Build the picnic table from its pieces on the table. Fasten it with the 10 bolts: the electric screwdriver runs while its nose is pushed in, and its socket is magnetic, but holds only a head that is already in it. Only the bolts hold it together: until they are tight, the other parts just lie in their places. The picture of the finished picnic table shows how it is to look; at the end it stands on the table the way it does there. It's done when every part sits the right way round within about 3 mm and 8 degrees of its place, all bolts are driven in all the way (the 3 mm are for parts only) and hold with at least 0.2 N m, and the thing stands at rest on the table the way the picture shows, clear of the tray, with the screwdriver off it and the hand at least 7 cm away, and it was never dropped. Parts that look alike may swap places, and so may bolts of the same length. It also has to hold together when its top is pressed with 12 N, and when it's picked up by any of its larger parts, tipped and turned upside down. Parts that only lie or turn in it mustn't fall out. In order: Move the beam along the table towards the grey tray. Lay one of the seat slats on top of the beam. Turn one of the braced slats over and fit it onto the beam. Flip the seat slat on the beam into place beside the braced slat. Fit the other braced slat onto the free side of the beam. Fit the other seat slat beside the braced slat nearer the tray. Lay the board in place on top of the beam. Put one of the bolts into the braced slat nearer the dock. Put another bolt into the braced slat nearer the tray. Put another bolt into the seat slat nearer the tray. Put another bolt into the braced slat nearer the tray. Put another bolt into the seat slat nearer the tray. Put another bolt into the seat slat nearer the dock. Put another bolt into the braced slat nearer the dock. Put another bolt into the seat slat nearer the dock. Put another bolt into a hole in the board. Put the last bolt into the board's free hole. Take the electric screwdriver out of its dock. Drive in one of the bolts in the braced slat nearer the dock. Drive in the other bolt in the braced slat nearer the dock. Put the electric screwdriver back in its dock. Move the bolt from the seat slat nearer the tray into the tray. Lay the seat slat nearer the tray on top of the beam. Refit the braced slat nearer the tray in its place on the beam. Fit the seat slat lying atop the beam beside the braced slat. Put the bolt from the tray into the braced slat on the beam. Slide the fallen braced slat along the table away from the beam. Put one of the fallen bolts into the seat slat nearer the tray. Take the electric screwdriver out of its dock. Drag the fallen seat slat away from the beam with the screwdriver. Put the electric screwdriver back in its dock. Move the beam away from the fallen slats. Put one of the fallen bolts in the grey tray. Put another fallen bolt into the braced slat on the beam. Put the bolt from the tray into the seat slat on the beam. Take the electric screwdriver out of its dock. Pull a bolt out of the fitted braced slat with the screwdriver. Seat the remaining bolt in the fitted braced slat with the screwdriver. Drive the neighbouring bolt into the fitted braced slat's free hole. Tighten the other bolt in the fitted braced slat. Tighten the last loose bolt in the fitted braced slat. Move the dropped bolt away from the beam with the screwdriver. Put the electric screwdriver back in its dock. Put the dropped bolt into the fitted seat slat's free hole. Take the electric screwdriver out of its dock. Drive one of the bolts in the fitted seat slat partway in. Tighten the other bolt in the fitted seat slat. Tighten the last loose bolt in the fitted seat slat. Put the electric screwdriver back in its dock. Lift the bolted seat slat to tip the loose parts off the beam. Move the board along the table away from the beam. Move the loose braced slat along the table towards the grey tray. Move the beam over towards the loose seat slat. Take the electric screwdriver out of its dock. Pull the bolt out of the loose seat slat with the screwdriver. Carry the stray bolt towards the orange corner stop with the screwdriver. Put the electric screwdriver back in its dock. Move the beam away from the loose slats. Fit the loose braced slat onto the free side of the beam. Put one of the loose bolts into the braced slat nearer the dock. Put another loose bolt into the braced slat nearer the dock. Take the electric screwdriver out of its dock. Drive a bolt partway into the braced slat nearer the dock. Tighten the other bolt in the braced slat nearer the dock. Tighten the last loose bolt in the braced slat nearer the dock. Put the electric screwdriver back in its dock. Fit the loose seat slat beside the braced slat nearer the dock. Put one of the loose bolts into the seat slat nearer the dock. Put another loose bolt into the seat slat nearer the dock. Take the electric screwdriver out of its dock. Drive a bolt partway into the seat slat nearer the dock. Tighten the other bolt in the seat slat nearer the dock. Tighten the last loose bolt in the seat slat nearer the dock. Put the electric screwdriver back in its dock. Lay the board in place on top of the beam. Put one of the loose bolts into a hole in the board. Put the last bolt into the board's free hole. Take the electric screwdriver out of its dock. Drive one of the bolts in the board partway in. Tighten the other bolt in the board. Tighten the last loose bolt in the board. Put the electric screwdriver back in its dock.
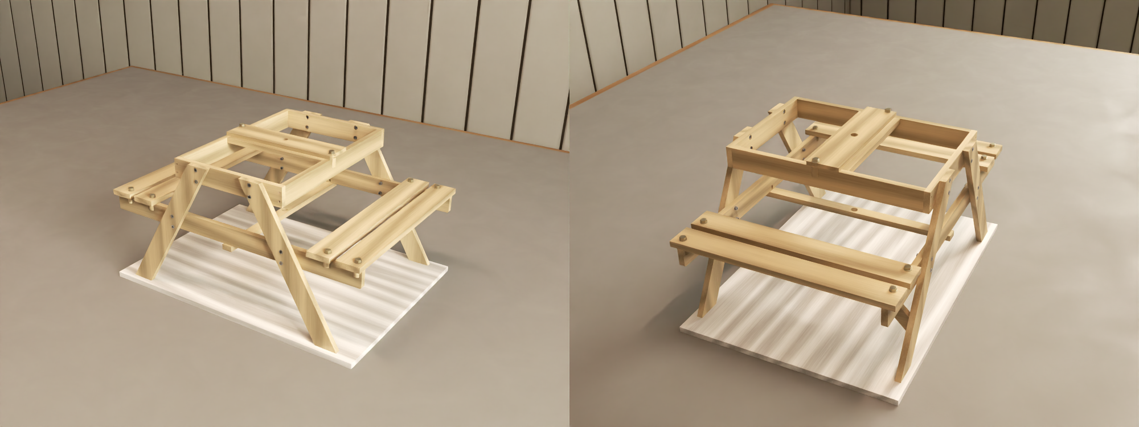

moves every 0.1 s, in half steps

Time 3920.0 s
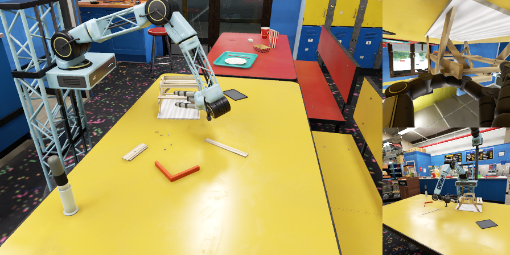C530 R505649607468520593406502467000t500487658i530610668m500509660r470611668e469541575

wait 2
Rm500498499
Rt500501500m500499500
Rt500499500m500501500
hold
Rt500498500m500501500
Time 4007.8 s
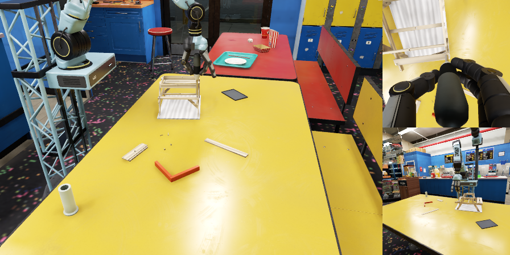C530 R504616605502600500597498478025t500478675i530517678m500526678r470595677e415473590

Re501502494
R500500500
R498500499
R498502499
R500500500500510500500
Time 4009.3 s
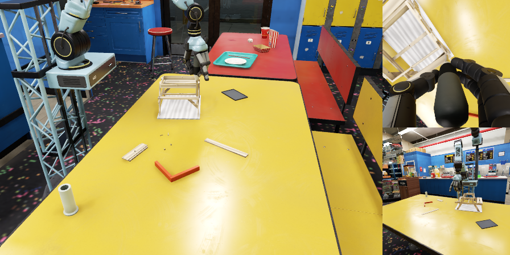C530 R503617606502600499576498435025t500478675i530517678m500526678r470595677e415472595

R502500496501464498500
R501498498501462498500
R502498496500462500500
R504498497500464500500
R504498497500464500500
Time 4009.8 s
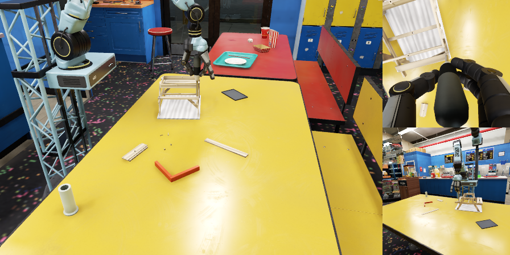C530 R504617605502600500595498468025t500478675i530517678m500526678r470595677e415473591

R501496498500464500500e501506478
R501496498500464500500
R504498497500464500500
R504498500502464501500
R504498500502464501500
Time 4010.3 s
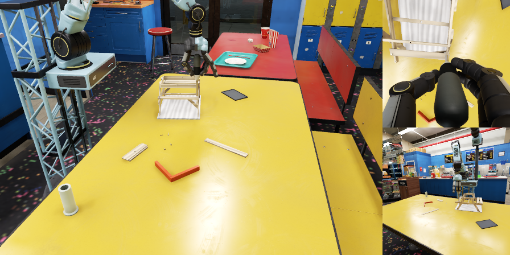C530 R504617605502600501600498503025t500478675i530517678m500526678r470595677e416474586

R503498499501464498500
R502498501501464498500
R502498501500464500500
hold
R498498499500510500500
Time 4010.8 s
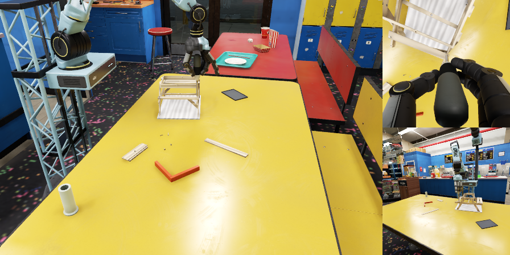C530 R505617605502600502596498529025t500478675i530517678m500526678r470595677e416475583

R496498500500530500500
R496498500500536500500
R497498501500538500500
R496498503500538500500
R496498503500536500500
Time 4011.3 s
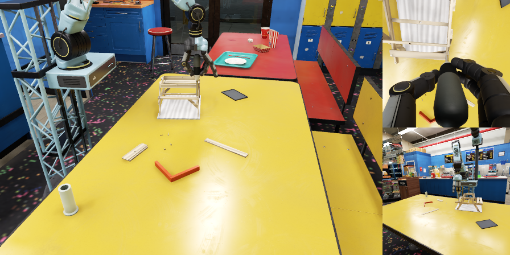C530 R504617605502600501600498497025t500478675i530517678m500526678r470595677e416474587

R495498502500536500500
R496498500500528500500
hold
hold
hold
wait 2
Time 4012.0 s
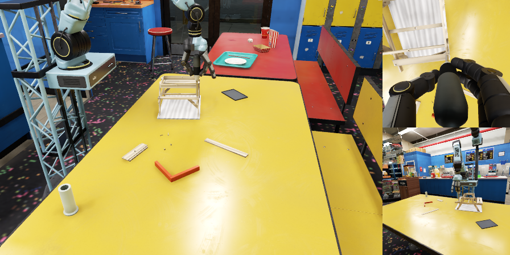C530 R504617606502600500598498478025t500478675i530517678m500526678r470595677e415473590

hold
hold
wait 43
R500496500
Rm500479493
hold
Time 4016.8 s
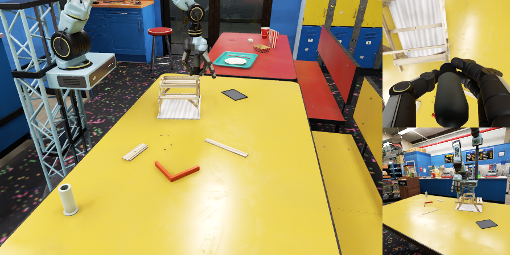C530 R504617606502600500598498478025t500478675i530517678m500526678r470595677e415473590

hold
Ri500480491
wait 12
R500496500
R502496501
hold
hold
hold
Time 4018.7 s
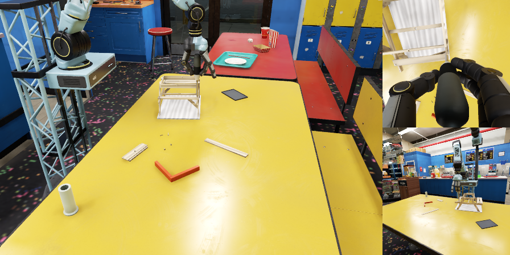C530 R504617606502600500598498478025t500478675i530517678m500526678r470595677e415473590

hold
hold
hold
hold
hold
hold
Rm500478492
hold
hold
hold
hold
hold
hold
hold
hold
hold
hold
hold
hold
hold
R497496501
hold
R497498501
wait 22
R501498498
